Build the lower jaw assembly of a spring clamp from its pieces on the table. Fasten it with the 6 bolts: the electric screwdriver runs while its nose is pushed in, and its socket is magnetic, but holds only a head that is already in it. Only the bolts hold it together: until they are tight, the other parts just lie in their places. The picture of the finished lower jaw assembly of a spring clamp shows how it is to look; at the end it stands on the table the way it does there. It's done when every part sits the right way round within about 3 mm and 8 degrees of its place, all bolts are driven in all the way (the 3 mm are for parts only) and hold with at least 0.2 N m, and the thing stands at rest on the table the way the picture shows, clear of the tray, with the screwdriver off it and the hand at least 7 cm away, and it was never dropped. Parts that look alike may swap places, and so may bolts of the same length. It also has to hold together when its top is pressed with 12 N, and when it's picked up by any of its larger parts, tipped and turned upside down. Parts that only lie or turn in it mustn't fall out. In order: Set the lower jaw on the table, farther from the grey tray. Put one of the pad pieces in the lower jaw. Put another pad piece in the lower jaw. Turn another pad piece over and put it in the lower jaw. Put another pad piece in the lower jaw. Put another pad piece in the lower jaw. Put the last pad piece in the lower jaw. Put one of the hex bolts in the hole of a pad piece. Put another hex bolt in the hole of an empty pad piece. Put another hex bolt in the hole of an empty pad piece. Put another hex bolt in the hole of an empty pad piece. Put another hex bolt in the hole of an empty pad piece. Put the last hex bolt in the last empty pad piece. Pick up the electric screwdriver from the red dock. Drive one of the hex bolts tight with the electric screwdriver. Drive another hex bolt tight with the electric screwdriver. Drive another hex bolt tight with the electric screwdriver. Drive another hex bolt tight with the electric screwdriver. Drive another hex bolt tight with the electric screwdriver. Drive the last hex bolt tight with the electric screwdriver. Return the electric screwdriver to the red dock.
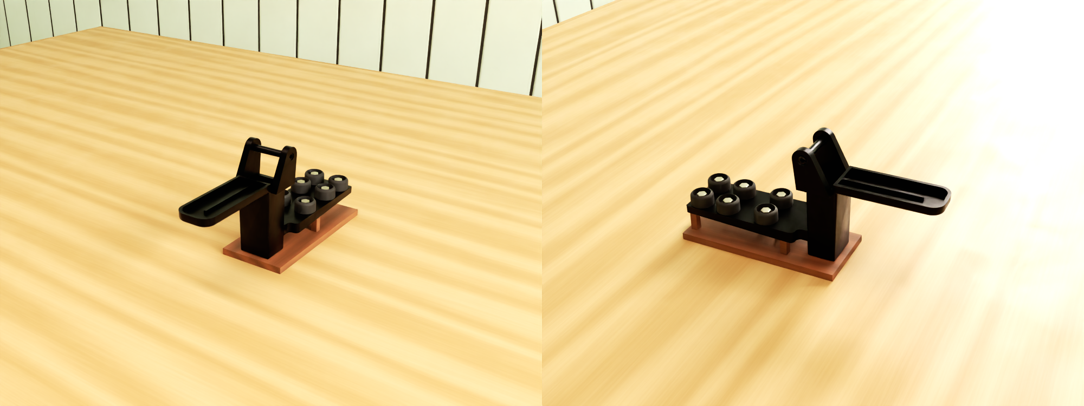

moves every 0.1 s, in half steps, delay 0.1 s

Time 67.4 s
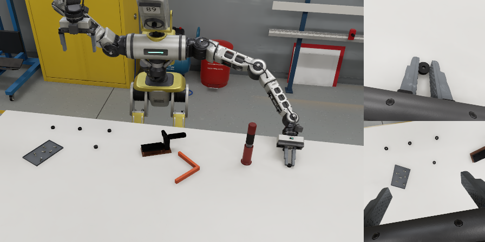C536 R396656584500600500600500497110e368629644 L620762532488553416401500514018e592697630

L488480516501504501500
L474474528504512504500
L462470541507516507500
L451470555509520511500
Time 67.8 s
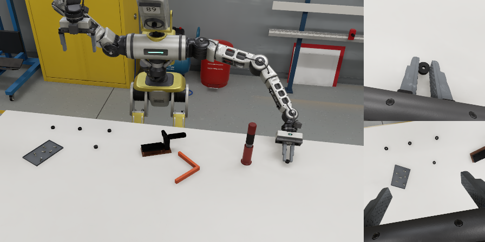C536 R396656584500600500600500497110e368629644 L617758535484554417402498518018e595693635

L443470567510524512500
L439474571513526509500
L437480573516530509500
L434484573517532511500
